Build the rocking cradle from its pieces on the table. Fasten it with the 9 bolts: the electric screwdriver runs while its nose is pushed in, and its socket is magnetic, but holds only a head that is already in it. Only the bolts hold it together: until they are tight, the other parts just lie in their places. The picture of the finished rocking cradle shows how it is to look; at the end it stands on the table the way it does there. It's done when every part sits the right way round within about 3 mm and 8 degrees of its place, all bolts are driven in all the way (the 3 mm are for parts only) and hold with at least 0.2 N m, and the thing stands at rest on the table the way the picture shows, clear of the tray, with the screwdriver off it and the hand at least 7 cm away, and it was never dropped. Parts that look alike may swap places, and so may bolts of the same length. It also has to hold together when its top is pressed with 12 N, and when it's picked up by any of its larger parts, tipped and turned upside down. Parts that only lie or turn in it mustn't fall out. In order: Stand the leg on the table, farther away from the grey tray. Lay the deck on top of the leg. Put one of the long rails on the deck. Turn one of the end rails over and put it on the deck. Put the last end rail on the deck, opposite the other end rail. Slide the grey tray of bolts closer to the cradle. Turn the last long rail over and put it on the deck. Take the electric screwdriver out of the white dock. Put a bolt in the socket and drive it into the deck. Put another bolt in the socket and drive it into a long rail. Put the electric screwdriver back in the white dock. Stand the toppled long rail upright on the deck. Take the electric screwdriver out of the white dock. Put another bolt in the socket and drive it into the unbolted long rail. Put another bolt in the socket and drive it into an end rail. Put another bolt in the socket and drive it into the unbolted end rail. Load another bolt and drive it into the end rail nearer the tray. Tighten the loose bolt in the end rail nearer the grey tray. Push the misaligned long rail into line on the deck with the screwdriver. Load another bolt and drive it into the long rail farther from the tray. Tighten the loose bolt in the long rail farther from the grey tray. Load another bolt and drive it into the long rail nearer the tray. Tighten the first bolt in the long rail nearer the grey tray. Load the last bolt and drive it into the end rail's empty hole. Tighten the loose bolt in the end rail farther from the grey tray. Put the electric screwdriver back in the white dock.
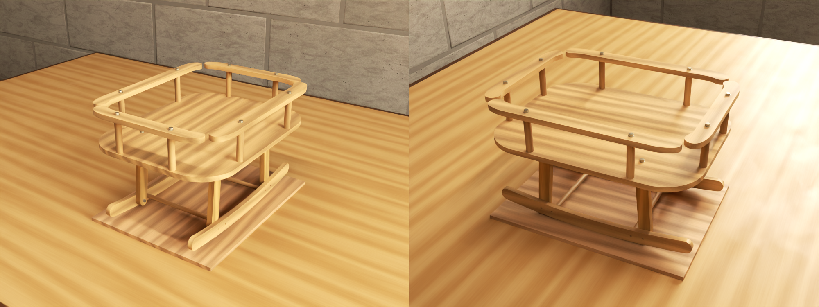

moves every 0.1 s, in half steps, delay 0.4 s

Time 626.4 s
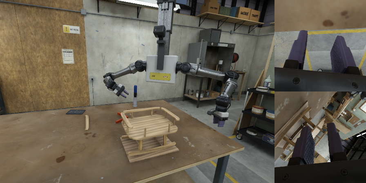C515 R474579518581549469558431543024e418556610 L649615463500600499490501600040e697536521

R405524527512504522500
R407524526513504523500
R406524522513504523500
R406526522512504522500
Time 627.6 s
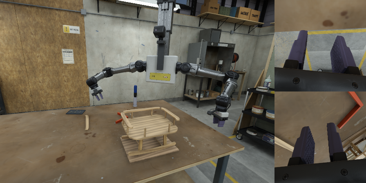C515 R413595532545588483589458519024e414541618 L649614463500600499490501600040e697536521

R409542522512506527500e499508479
R414546522510506529500 Le499494496
R421548521511508530500
R441548513510506526500
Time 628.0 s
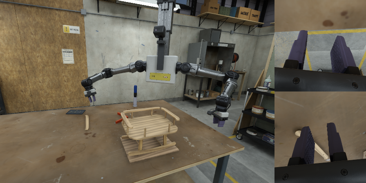C515 R394602537528595489596473512024e414543615 L649614463500600499490501600040e697536521

R464542506509504522500
R484526501505504514500
R494510500
R499502499
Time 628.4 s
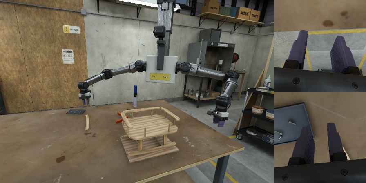C515 R376611542508600497600492505024e414546611 L649614463500600499490501600040e697535520

hold
hold
hold
hold
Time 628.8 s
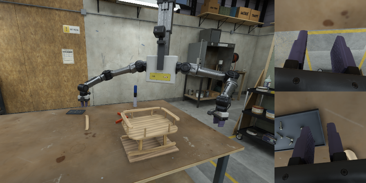C515 R372616543501600500600499503024e415548608 L649614463500600499490501600040e697535520

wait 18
R500500500500500500487
R500506494
R499516487
R499524479
R501526475
R501528475
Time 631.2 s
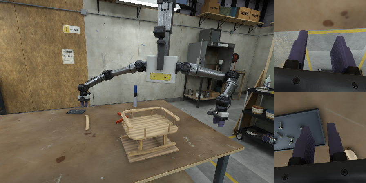C515 R372616542500600500600500503024e415548608 L649614463500600499490501600040e697535520

R498528480
R499526487
R500520494
R500518500
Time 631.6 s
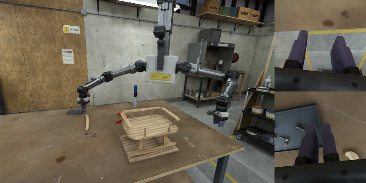C515 R372621538501600500600499503011e416552603 L649614463500600499490501600040e697535520

R500516500
R500512500
R500506500499500501490
hold
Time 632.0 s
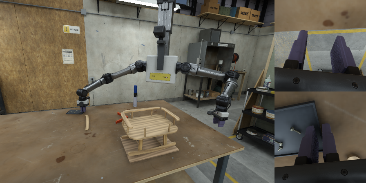C515 R372626535501600500600499503011e418555598 L649614463500600499490501600040e697535520

hold
hold
hold
R499508501500500500500
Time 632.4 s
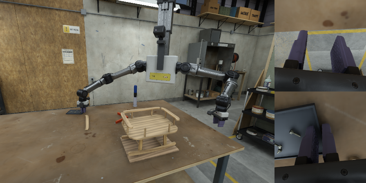C515 R372627536500600499600500503010e418556598 L649614463500600499490501600040e697535520

hold
hold
hold
hold
hold
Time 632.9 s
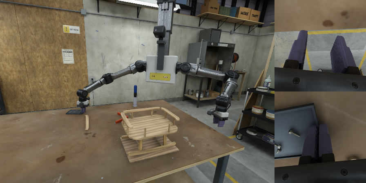C515 R372627535500600499600500503003e418556598 L649614463500600499490501600040e697535520

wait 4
R504506502
R513506505
R522506507
R531506507
R534506507
R532504508
R532504508 L503500500
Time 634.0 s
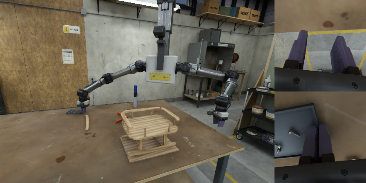C515 R373627536499600499600501503003e418556599 L648614462500600499490501600040e697535520

R535506509
R536504510
R536504510
R536504510
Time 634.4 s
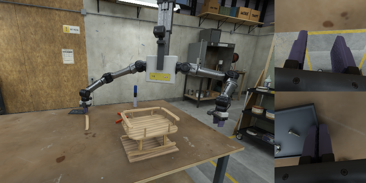C515 R378627537499600499600501503003e417555603 L648614463500600499490501600040e697535520

R538504511
R541504512
R542504513
R542504513
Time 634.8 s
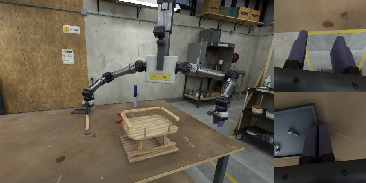C515 R383627538498600499600502504003e417554608 L648614463500600499490501600040e697535520

R539504510
R541504509
R542504510
R543504512
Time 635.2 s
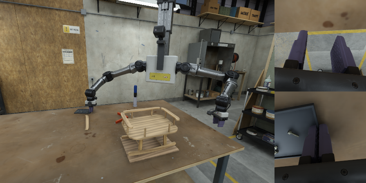C515 R390627541500600499600500503003e416552612 L648614463500600499490501600040e697535520

R542506510
R542506510
R545504513
R546504515
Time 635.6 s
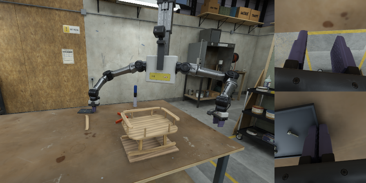C515 R397627542499600499600501503003e416550615 L648614463500600499490501600040e697535520

R546504515
R546504515
R550504513
R549506512
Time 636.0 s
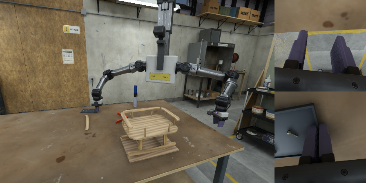C515 R403627544499600499600501503003e416548618 L648614462500600499490501600040e697535520

R546506512
R545506510
R545506510
R546506512
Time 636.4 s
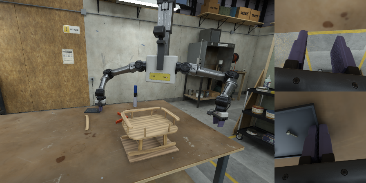C515 R411627546499600499600501503003e416547620 L648615463500600499490501600040e697535520

R546508515
R546508515
R549508515
R549508515
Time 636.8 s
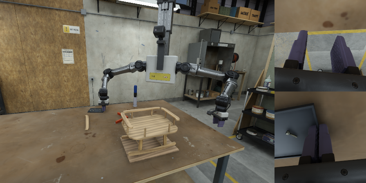C515 R418627548500600499600500503003e416546622 L648615463500600499490501600040e697535520

R546506515
R545506516
R545508516
R545508516
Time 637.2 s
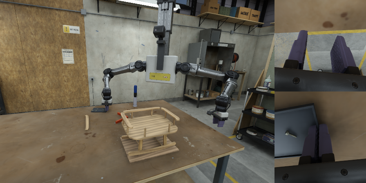C515 R426627550499600499600501503003e416545623 L648615463500600499490501600040e697535520

R546508515
R549508515
R549508515
R547508516
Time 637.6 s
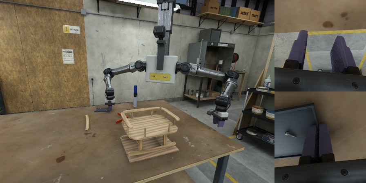C515 R433627552499600499600501503003e416545624 L648615463500600499490501600040e697535520

R547510516
R549508515
R549508515
R549508515
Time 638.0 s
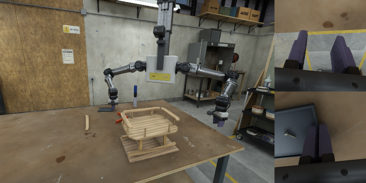C515 R441627555499600499600501503003e417546624 L648615462500600499490501600040e697535520

R549508515
R543508515
R538508511
R531508510
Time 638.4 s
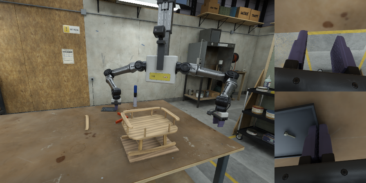C515 R447627556499600499600501503003e417548625 L648615463500600499490501600040e697535520

R528508507
R522508507
hold
hold
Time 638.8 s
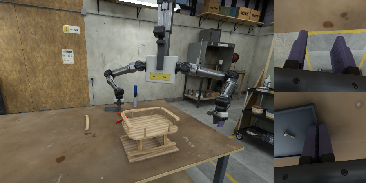C515 R454627558499600499600501503003e418550624 L648615463500600499490501600040e697535520

hold
hold
hold
hold
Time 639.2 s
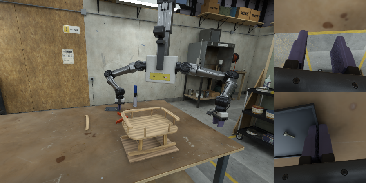C515 R455627559499600499600501503003e418551624 L648615462500600499490501600040e697535520

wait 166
R513508505
R504506502
R496506498
R482506495
R468508492501500501500
R452508487
R441508483
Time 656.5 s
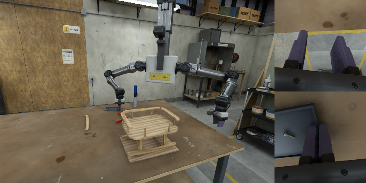C515 R456627559499600499600501504003e418551624 L648615463500600499490501600040e697535520

R444506484
R454506488
R461506490
R458504490
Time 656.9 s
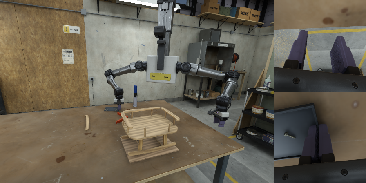C515 R453627558501600500600499503003e417549624 L650614463500600499490501600040e697535520

R454504488
R457504488
R459504488
R459504488
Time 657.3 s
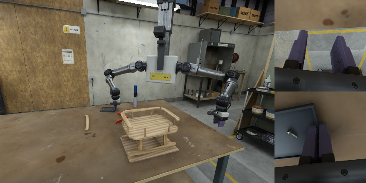C515 R445627555501600500600499503003e417547624 L649614463500600499490501600040e697535520

R457504488
R455504490e497492494
R456504491
R459506491
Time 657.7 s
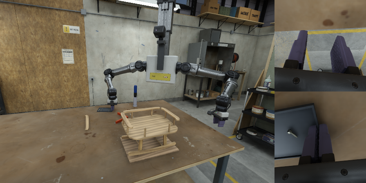C515 R438627553501600500600499503003e417547624 L649614463500600499490501600040e697535520

R463506493
R471506495
R475504496
R478504496
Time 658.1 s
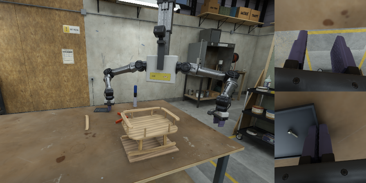C515 R431627551500600500600500503003e416545623 L649614463500600499490501600040e697535520

hold
hold
hold
hold
